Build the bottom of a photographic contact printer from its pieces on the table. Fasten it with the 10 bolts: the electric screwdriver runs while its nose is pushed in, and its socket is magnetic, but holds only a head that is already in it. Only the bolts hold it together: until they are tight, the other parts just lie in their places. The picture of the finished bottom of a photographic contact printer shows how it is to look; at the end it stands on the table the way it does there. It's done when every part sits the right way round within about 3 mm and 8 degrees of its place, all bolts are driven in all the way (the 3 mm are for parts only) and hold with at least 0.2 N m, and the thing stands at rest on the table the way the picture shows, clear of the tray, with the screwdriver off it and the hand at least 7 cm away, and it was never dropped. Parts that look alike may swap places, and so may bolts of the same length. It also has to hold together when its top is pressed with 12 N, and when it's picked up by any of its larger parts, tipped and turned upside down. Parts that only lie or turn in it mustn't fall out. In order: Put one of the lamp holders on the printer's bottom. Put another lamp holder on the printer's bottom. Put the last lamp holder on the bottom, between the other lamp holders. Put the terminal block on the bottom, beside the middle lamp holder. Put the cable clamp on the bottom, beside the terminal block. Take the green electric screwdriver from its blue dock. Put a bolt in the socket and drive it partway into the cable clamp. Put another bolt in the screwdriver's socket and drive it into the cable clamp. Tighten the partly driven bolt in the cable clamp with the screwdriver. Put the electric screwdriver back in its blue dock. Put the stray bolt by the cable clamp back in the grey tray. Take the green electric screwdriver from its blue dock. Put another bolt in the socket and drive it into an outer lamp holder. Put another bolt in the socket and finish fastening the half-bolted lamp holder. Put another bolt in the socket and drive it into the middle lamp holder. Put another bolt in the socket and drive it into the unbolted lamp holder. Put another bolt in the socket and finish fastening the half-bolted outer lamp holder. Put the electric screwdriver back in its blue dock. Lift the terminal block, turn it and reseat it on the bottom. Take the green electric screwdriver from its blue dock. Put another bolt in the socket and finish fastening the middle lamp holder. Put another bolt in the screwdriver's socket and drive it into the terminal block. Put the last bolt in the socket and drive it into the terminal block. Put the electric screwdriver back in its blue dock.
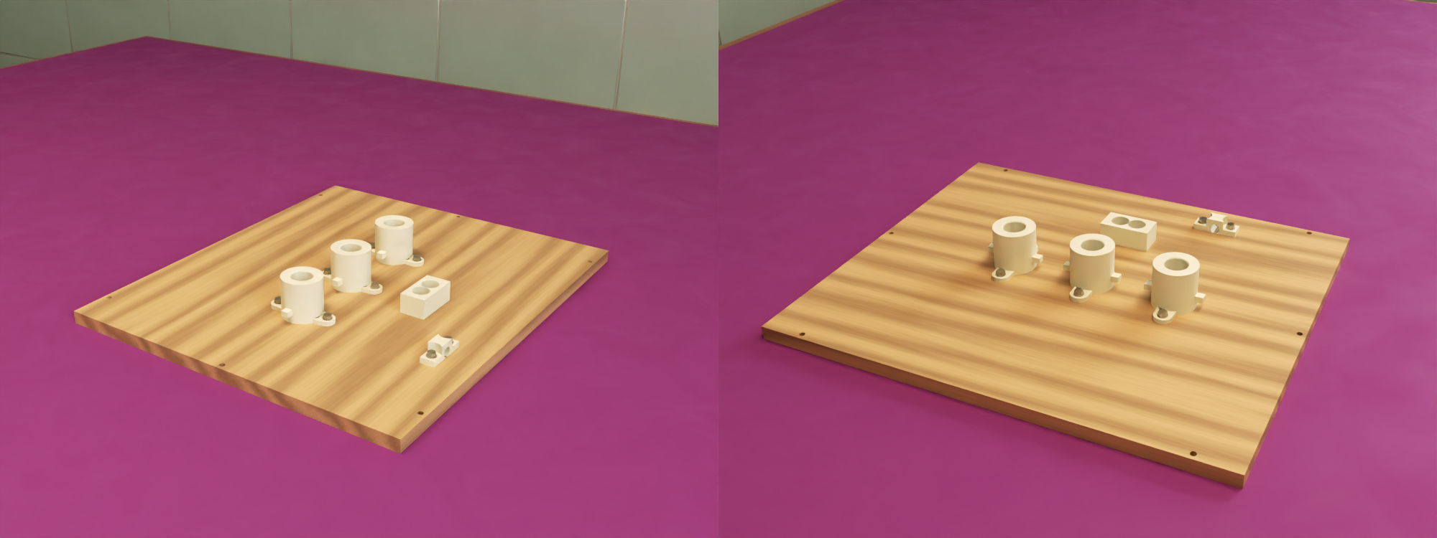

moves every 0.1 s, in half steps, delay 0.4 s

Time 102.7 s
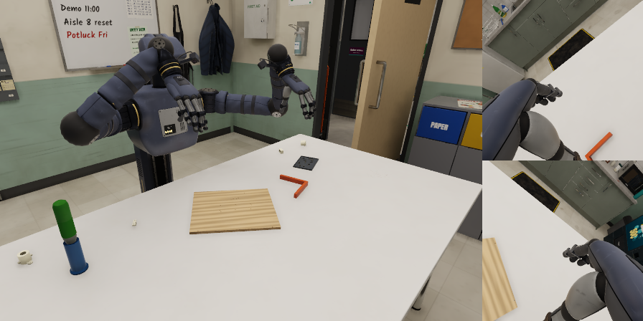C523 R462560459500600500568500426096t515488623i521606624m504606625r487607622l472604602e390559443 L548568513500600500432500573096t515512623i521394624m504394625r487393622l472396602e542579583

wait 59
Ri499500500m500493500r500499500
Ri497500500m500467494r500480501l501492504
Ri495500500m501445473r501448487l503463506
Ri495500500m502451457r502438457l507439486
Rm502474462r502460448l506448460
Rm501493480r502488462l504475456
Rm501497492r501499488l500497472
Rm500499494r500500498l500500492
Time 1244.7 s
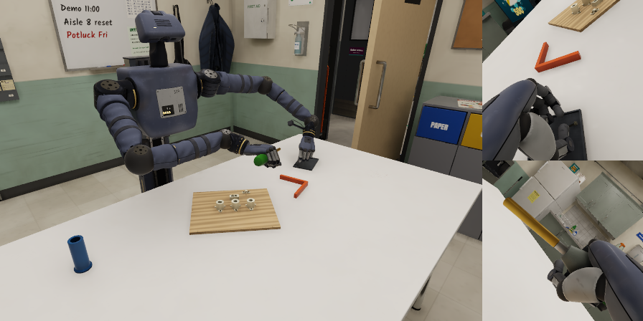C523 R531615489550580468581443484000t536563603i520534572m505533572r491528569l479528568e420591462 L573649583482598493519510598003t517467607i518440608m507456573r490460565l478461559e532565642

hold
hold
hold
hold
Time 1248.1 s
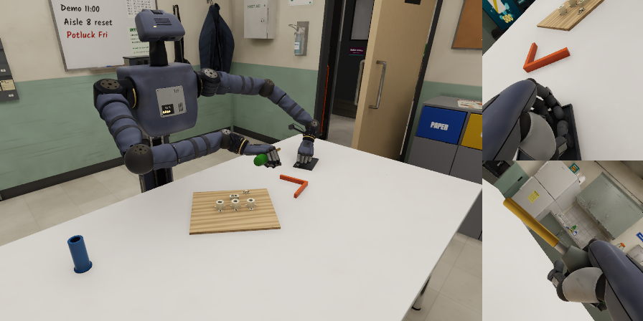C523 R531615489550580468581443484000t536563603i520534572m505533572r491528569l479528568e420591462 L571656584481598494528511595000t518462605i519444607m507456567r490459561l479460555e533568638

Li500501500
Lt500499500i500501500
Lt500499500i500501499
Li500501499
hold
Li500501500
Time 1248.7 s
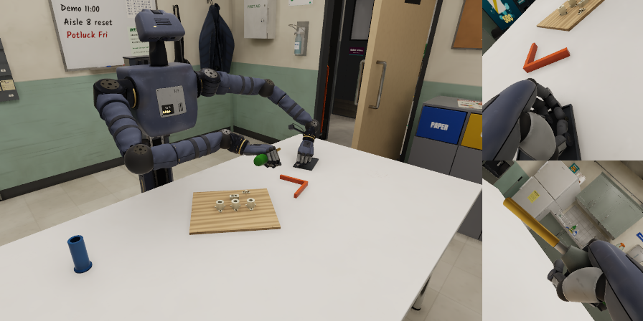C523 R531615489550580468581443484000t536563603i520534572m505533572r491528569l479528568e420591462 L571656584481598494528511595000t518461605i519445607m507456567r490459560l478459554e533568638

hold
Li500501500
Lt500499500
hold
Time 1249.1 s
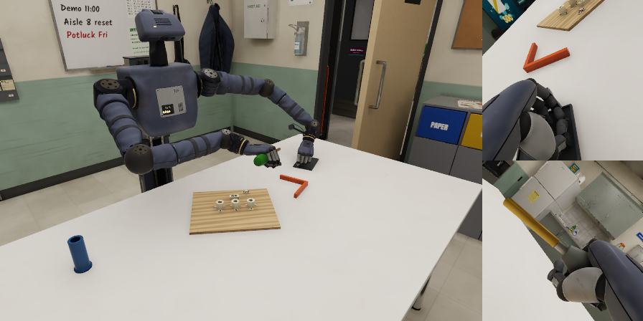C523 R531615489550580468581443484000t536563603i520534572m505533572r491528569l479528568e420591462 L571656584481598494528511595000t518460605i519446606m507456567r490459560l478459554e533568638

hold
hold
hold
hold
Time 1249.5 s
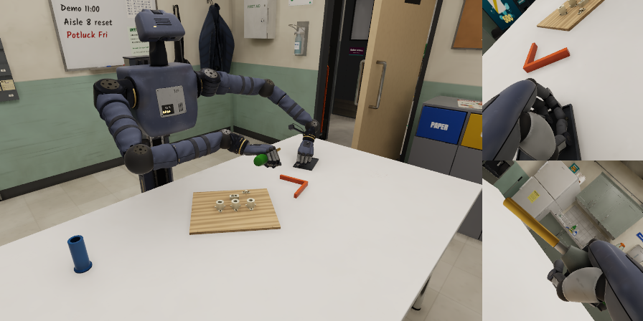C523 R531615489550580468581443484000t536563603i520534572m505533572r491528569l479528568e420591462 L571656584481598494528511595000t518460605i519446607m507456567r490459560l478459554e533568638

Li500502500
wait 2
L499498498t500498500
L499492498
L496484497
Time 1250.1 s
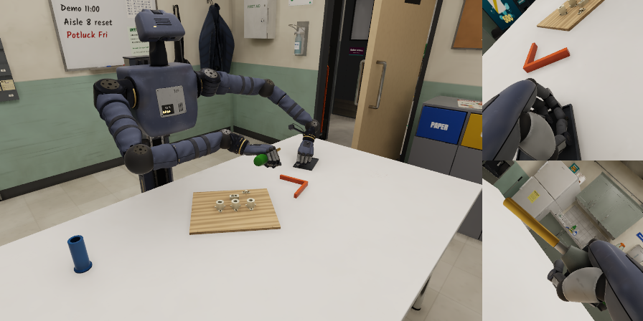C523 R531615489550580468581443484000t536563603i520534572m505533572r491528569l479528568e420591462 L571656584481598494528511595000t518460605i519446607m507456567r490459560l478459554e533568638

L492476493504496503500
L485470485511488508500i500503498
L475468473518480513500
L462470461525472518500
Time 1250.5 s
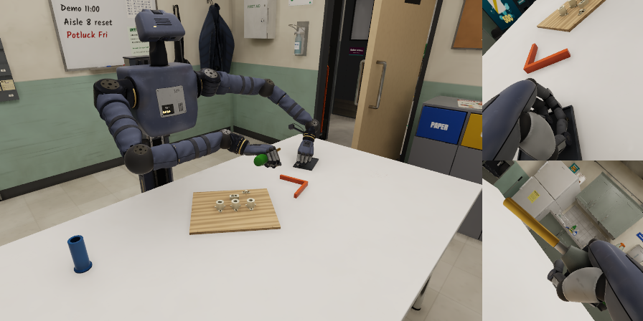C523 R531615489550580468581443484000t536563603i520534572m505533572r491528569l479528568e420591462 L571655583480598494528511595000t518460606i519447608m507456567r490459560l478459554e533568638

L452470451529464521500
L447470442530456523500
L449472436526448520500
L456472428520442517500
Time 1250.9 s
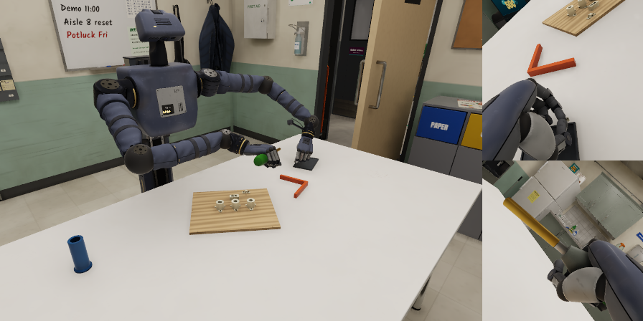C523 R531615489550580468581443484000t536563603i520534572m505533572r491528569l479528568e420591462 L567649579474597501517503598000t518460606i519447608m507456567r490459560l478459554e532564641

L463470425512440514500
L468470424505438513500
L472472424498438513500
L476472424489438510500
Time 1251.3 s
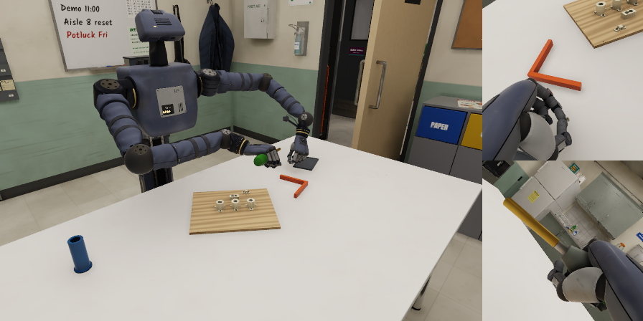C523 R531615489550580468581443484000t536563603i520534572m505533572r491528569l479528568e420591462 L556643567458590509485483597000t518460606i519447608m507456567r490459560l478459554e532561643

L482474431484442508500
L486476442482448509500
L489482456484460508500
L493488470488472506500
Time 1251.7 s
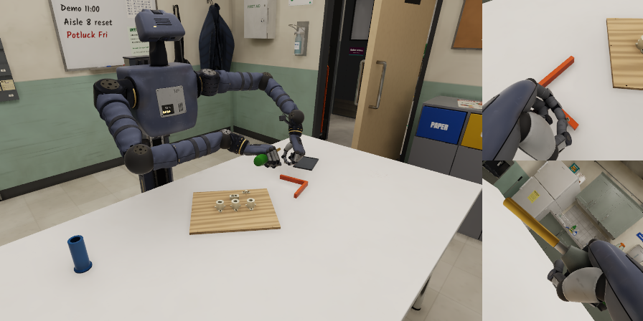C523 R531615489550580468581443484000t536563603i520534572m505533572r491528569l479528568e420591462 L549637550450586490446478581000t518460606i519447608m507456567r490459560l478459554e532560643

L495494482490484503500
L498496492494492501500
hold
hold
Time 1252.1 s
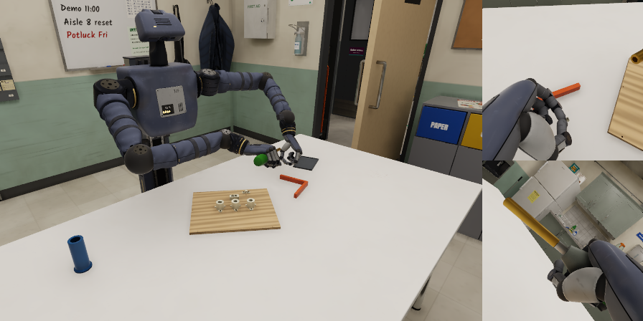C523 R531615489550580468581443484000t536563603i520534572m505533572r491528569l479528568e420591462 L546632537453581464423482561000t518460606i519447607m507456567r490459560l478459554e532560643

L498500501
hold
hold
hold
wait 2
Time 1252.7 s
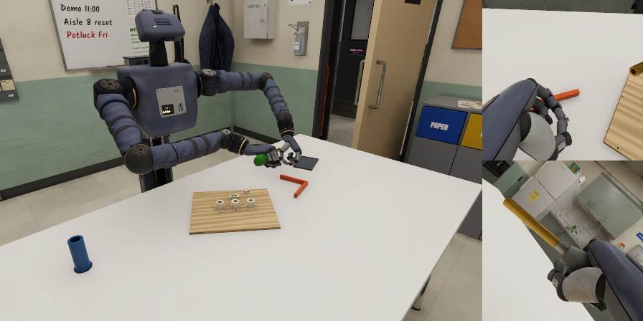C523 R531615489550580468581443484000t536563603i520534572m505533572r491528569l479528568e420591462 L546631535454579459420484558000t518460606i519447607m507456567r490459560l478459554e532561643

hold
hold
Ri501510484
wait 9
Ri502510485r498511481
L500500500503500501500
R501500506496500500500 L500500500505502506500
R505504513490500498500 L501500502509506513500
R510510524481500494500 L503502501516512523500e517496473
R512514532473502491500e527514526 L504502500523516531500
R516516539469502489500 L504498500520516530500
R518516543468502487500 L500498500515512524500
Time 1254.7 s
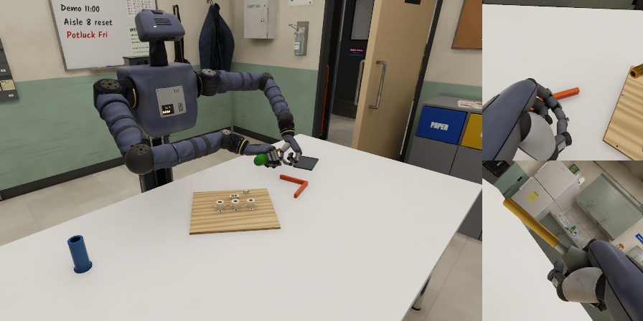C523 R531615490551579466580442485000t536563603i520534572m505533572r491528569l479528568e420591462 L546632536451578461421480558000t518460606i519447607m507456567r490459560l478459554e532561642

R515518542472502490500 L498498501509506513500
R510512533478500493500
R507506521489500497500
R503502510495500498500r499512481 L500500500500500500500i500502499
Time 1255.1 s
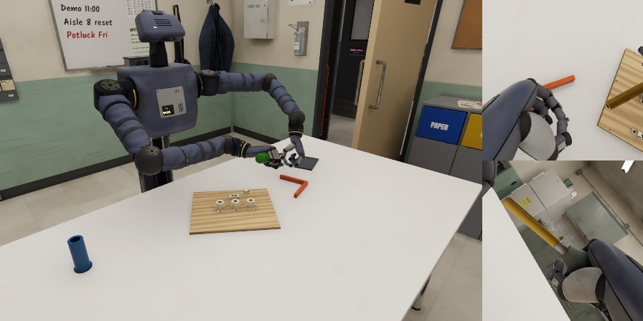C523 R535618496556567451576435497000t536563603i520534572m505533572r491528569l479528568e425594468 L546632536433571478434456561000t518460606i519447607m507456567r490459560l478459554e536561635

hold
hold
hold
hold
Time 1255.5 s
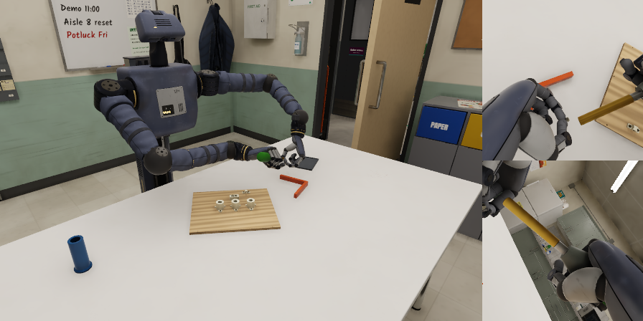C523 R537621502559557442572431505000t536563603i520534572m505533572r491528569l479528568e430598475 L546631537430569481437452561000t518460606i519447607m507456567r490459560l478459554e537561632

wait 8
Rl500512479
hold
hold
hold
hold
hold
Rl499511480
hold
hold
hold
hold
hold
Rl499511480
Lt501498499
hold
hold
Lt500498499
hold
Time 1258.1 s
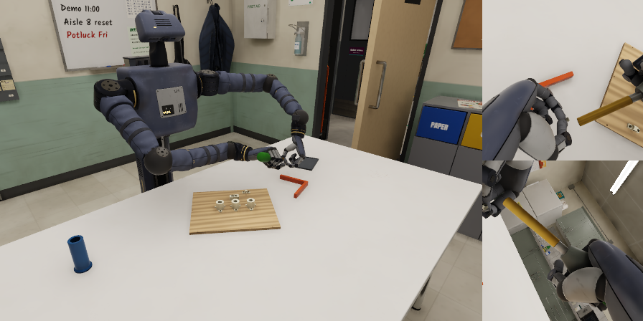C523 R537621502559556442572431506000t536563603i520534572m505533572r491528569l479528568e430598476 L546632537430569481437452561000t518460606i519447607m507456567r490459560l478459554e537561632

hold
hold
hold
R502502499502498499500
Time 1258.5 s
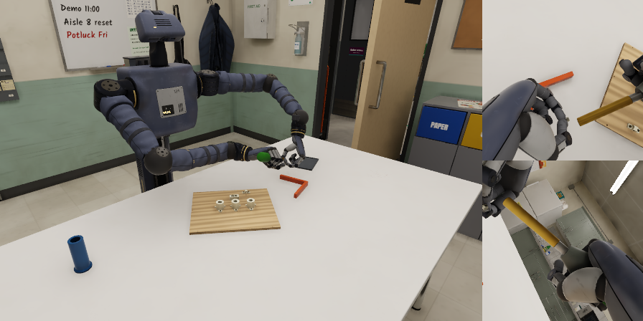C523 R537621502559556442572431506000t536563603i520534572m505533572r491528569l479528568e430598476 L546632537430569481437452561000t518460606i519447607m507456567r490459560l478459554e537561632

R507510496504494495500
R513522491506490490500e494502497
R519530485509486486500
R519532485509484486500
R512526494506488490500
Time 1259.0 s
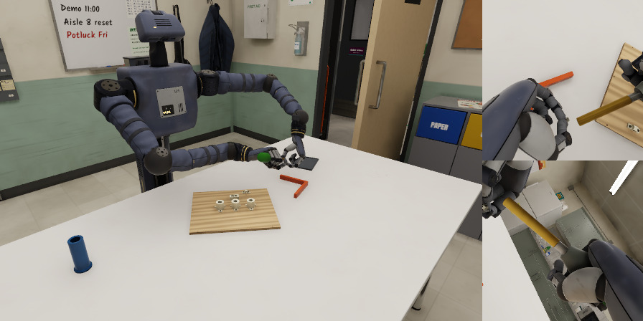C523 R538621502560556443571430506000t536563603i520534572m505533572r491528569l479528568e430598476 L546632537430569481437452561000t518460606i519447607m507456567r490459560l478459554e537561632

R507514501503494494500
R504504507 L498498501
R501500506
hold
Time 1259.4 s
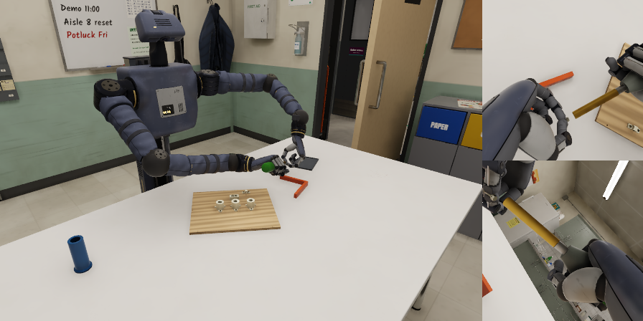C523 R542628499570553452564423509000t536563603i520534572m505533572r491528569l479528568e428600475 L546632537430569481437452561000t518460606i519447607m507456567r490459560l478459554e537561632

hold
hold
hold
hold
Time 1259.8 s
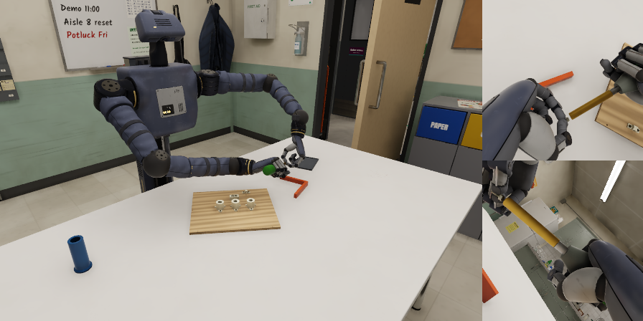C523 R543629500572551454562422509000t536563603i520534572m505533572r491528569l479528568e428601477 L546632537430569481437452561000t518460606i519447607m507456567r490459560l478459554e537561632

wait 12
R498500501
R496502502
hold
hold
R498498501r498512481
hold
Rm499510484
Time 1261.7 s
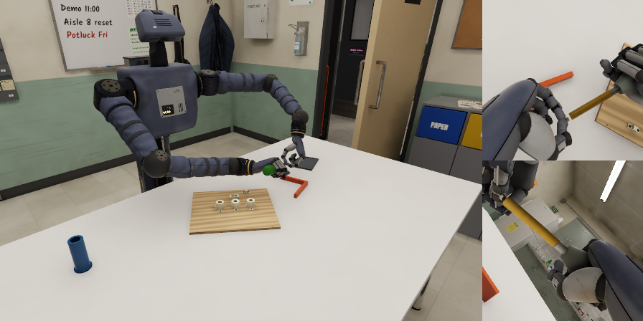C523 R543629500572551454562422509000t536563603i520534572m505533572r491528569l479528568e428602477 L546631537430569481437452561000t518460606i519447607m507456567r490459560l478459554e537561632

hold
hold
hold
hold
hold
hold
hold
hold
hold
Rm500510484
hold
Rr499512481
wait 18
R499496503
hold
hold
R498498501
hold
Ri501510484
hold
hold
hold
hold
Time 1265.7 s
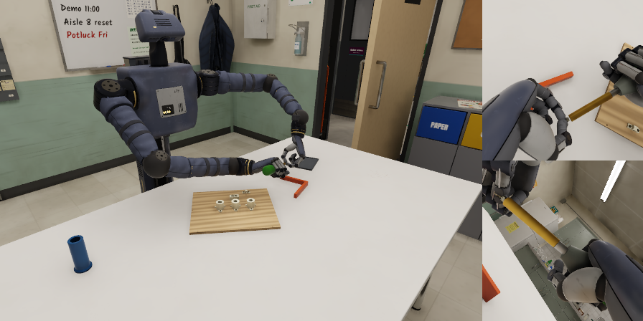C523 R543629501572551454562422509000t536563603i519534572m505533572r491528569l479528568e428602477 L546631537430569481437452561000t518460606i519447607m507456567r490459560l478459554e537561632

Rt497504498
Rt497504497l499511479
Rt497504498
Rt498503499
Rt499502499
hold
hold
Rt498503498l500512480
R499498503t498504498i502510485
R500500504t497504498
R501500506l499511479
R503498505t498503499
R503498505t499502499
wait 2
L501500502
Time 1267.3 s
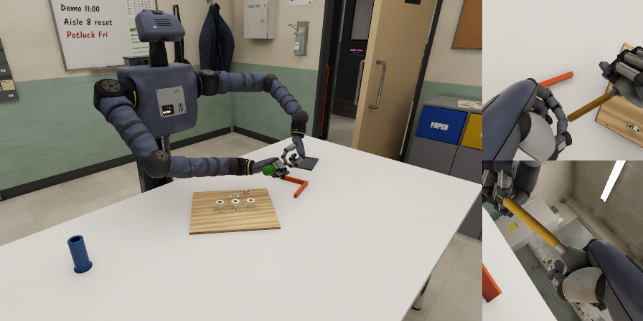C523 R543630501572551454562422509000t536563603i519534572m505533572r491528569l479528568e428602478 L546631537430569481437452561000t518460606i519447608m507456567r490459560l478459554e537561632

Rl499511480 L503502505
L506504511
L507504517
L507504519
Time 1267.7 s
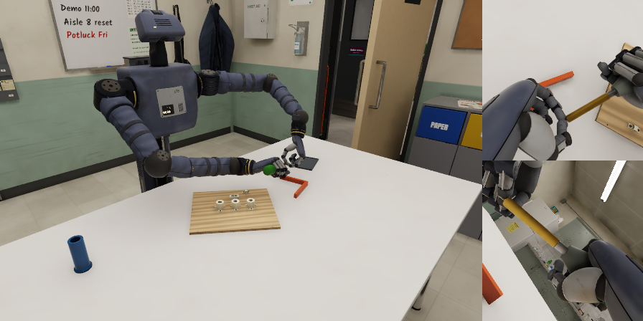C523 R544630502572551454562422509000t536563603i520534572m505533572r491528569l479528568e429602478 L546632537430569481437452561000t518460606i519447608m507456567r490459560l478459554e537561632

L507504517
L504502512
L503500505
R498500501500500500500r498512482 L499500498
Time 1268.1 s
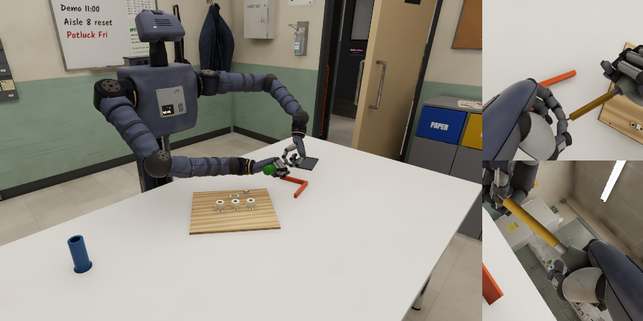C523 R544630502572551454562422509000t536563603i520534572m505533572r491528569l479528568e429602478 L547632539430569481437452561000t518460606i519447607m507456567r490459560l478459554e537561634

hold
L497498499
R500496500 L498498501
hold
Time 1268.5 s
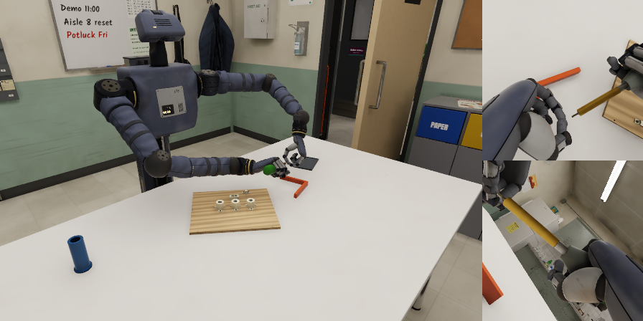C523 R544630502572551454562422509000t536563603i520534572m505533572r491528569l479528568e429602478 L548633541430568481437452561000t518459605i519447607m507456567r490459560l478459554e536561635

hold
hold
hold
hold
Rr499512481
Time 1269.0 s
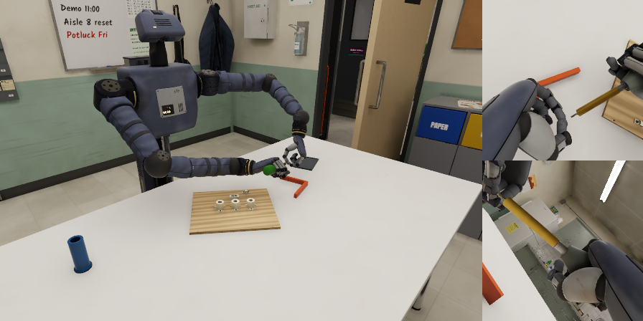C523 R544630502573551454561421509000t536563603i520534572m505533572r491528569l479528568e429602478 L548633541430569481437452561000t518459605i519447607m507456567r490459560l478459554e536561635

hold
hold
hold
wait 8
Rm500509484
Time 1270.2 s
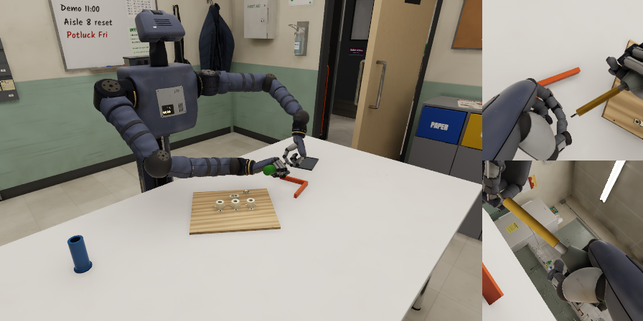C523 R544630502573551454561421509000t536563603i520534572m505533572r491528569l479528568e429602478 L548633541430569481437452561000t518459605i519447607m507456567r490459560l478459554e536561635

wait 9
Rr498512481l500512479
hold
hold
hold
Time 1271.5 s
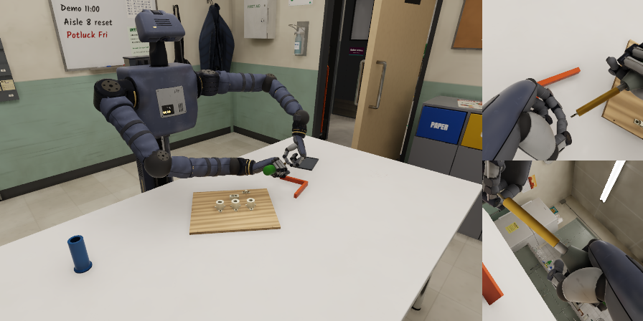C523 R544630502573551454561421509000t536563603i520534572m506533572r491528569l479528568e429602478 L548633541430569481437452561000t518459605i519447607m507456567r490459560l478459554e536561635

hold
hold
Rl499511480
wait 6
Rl499511480
hold
hold
hold
Rr499512481
Ri501510484
hold
hold
Rt498503499
hold
Rt497504498
Rt497505498
Rt498504498
Rt498503499
hold
Rt498502499
hold
hold
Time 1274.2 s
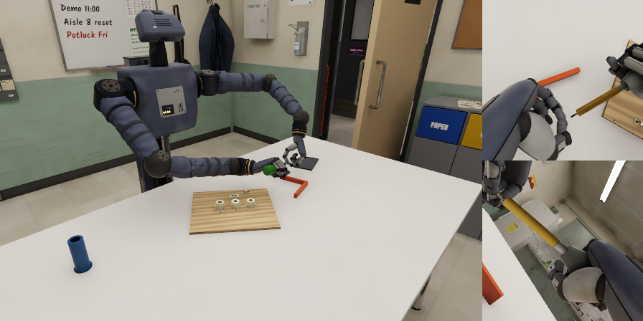C523 R544630502573551454561421509000t536563603i519534572m506533572r491528569l479528568e429602478 L548633541430569481437452561000t518459605i519447607m507456567r490459560l478459554e536561635

Rm499510484
Rt498503498i502510485
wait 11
R495496498m500509484
R489492492497500504500
R477484482490500507500 L498500501
R463476472480502513500 L496502502499500498500t500501500i500499500m500500502r500500502l500500502
R446470465467502519500e472462442 L490506498499502494500t500505501i500495501m500502504l501502503
R434462464457502525500 L475512491495504487500t500506501i499494501m500502505r500502504l500501502
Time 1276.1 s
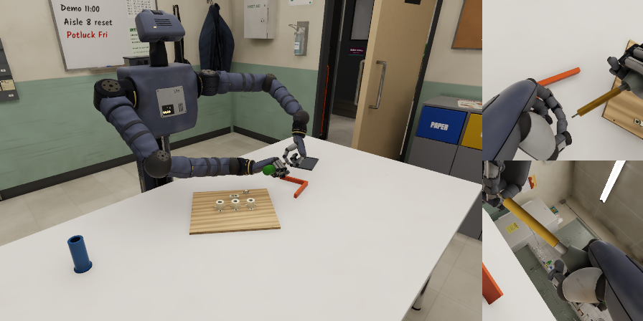C523 R543630502572551454561422510000t536563603i519534572m505533572r491528569l479528568e428602478 L548633541430569481437452561000t518459605i519447607m507456567r490459560l478459554e536561635

R427456468448502529500 L456518476493504479500t500506501i499494501r500502503l500500502
R424456476445502533500e480432445 L438522458490506472500i499497500m499498504r500501503l500500502
R430462482445502533500 L428522447487508466500m499499501
R440470488450502530500 L426522448488508468500m500499501l500500502
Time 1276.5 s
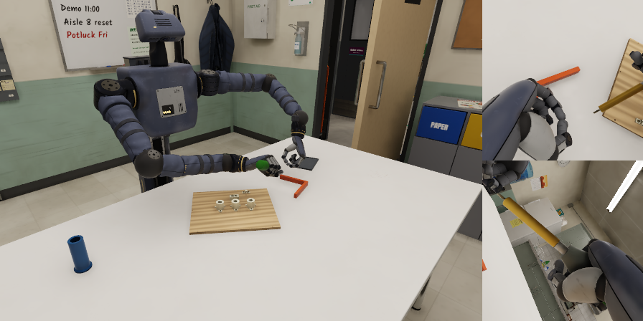C523 R534624495567548444569431523000t536563603i519534572m505533572r491528569l479528568e424598470 L547634541432571481436455562000t518462606i519444608m507458570r490459562l479461556e536561635

R447476494456504528500r498512481e502450481 L429522451489508470500m500499501r500499501l500500501
R450478499454504528500 L432522452489506470500e507542469
R446480501449504531500 L435520453487506471500
R450490503450502530500 L447516462490504476500
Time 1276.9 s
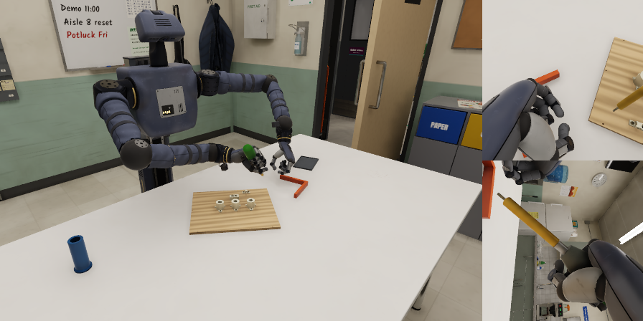C523 R519616490557536426581461544000t536563603i519534572m505533572r491528569l479528568e419585458 L535639532447582478431474568003t518466607i518440608m506457573r490461565l479461558e536562634

R458502506458502524500e518472504 L463508472493502481500
R471514504471502517500 L480504483494502489500
R481520503483502511500
R490524503494502505500 L500502500
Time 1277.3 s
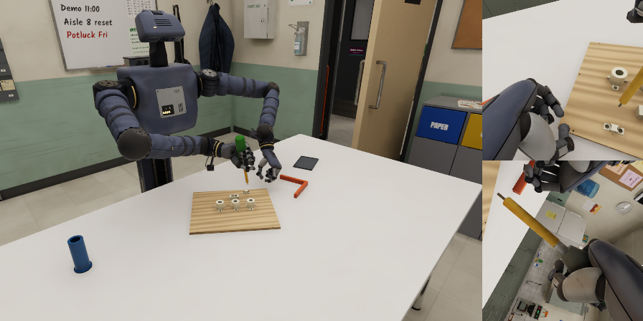C523 R507611489550517415586496550000t536563603i519534572m505533572r491528569l479528568e420576455 L521644522464589474432494573003t518466607i518440608m506456574r490460566l478461559e538570627

R495522503e496526505
R496520502e489530501
R497514499e488526499
hold
